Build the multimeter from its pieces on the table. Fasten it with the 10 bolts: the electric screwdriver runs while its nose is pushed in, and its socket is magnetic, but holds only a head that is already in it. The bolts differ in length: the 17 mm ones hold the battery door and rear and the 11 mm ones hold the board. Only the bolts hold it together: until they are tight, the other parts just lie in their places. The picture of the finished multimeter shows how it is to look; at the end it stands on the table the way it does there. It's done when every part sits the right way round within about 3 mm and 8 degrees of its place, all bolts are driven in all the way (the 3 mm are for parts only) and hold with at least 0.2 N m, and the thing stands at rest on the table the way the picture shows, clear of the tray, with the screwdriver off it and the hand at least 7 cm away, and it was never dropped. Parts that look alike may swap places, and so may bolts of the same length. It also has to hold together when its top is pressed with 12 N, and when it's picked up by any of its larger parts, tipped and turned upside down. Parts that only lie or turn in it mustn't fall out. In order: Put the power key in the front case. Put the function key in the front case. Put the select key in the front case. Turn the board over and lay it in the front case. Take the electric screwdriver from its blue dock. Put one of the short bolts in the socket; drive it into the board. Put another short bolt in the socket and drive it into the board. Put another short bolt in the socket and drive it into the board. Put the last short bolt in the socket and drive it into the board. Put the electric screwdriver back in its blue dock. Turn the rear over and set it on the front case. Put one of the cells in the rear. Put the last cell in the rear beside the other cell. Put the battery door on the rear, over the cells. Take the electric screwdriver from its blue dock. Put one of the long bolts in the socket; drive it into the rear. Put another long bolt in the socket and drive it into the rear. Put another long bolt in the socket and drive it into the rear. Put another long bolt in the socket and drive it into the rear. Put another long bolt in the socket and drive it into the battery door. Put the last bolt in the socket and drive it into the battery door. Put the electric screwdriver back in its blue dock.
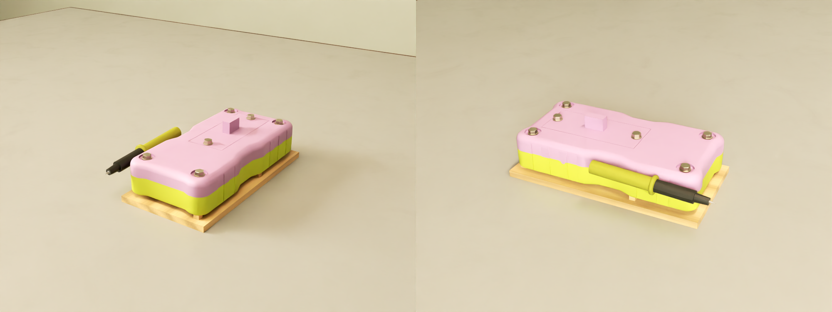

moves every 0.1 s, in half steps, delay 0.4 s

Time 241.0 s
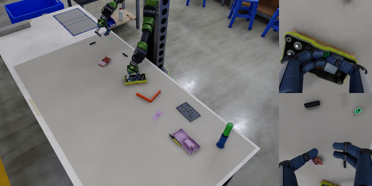C546 R422777692494598483580515559034t500474630i512525631m488525630e469715792 L492803579508600494410504457001t500510629i512488631m488495630e524706663

hold
hold
hold
hold
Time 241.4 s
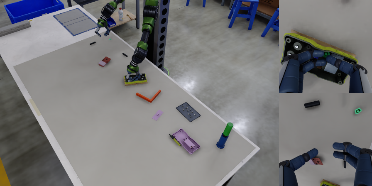C546 R422777692494598483580515558034t500474630i512525631m488525630e469715792 L492803579508600494410505457001t500510629i512488631m488495630e524706663

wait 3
L499494502
L499486502
L499480502
L500478503499500502500
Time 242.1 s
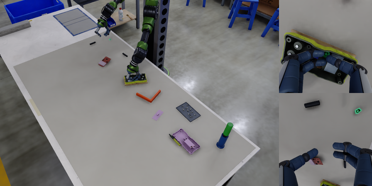C546 R422777692494598483580515558034t500474630i512525631m488525630e469715792 L492803579508600494410505456001t500510629i512488631m488495630e524706663

L500484503
L502490501
hold
hold
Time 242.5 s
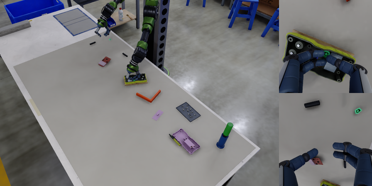C546 R422777692494598483580515558034t500474630i512525631m488525630e469715792 L492801579507600494410504456001t500510629i512489631m488495630e524707665

hold
hold
hold
hold
Lt500497498
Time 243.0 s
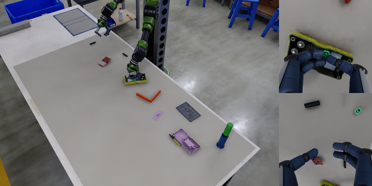C546 R422777692494598483580515558034t500474630i512525631m488525630e469715792 L492800578507600494410504456001t500510629i512489631m488495630e524707665

hold
hold
hold
hold
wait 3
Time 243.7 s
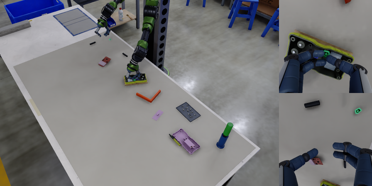C546 R422777692494598483580515558034t500474630i512525631m488525630e469715792 L492800578507600494410504456001t500510629i512489631m488495630e524707665

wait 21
Li500504498
hold
hold
L500498503
L502502504497504498500
L503508505497506498500
L503512505497506498500
L502510504
L500506503498502499500
hold
hold
hold
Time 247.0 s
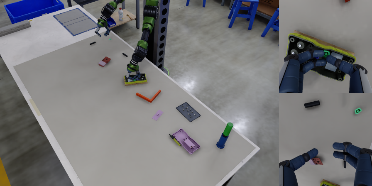C546 R422777692494598483580515558034t500474630i512525631m488525630e469715792 L493802579508599492409504459001t500510629i512489631m488495630e524707665

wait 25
L500500503
L500502503
L500504503
L500504503
hold
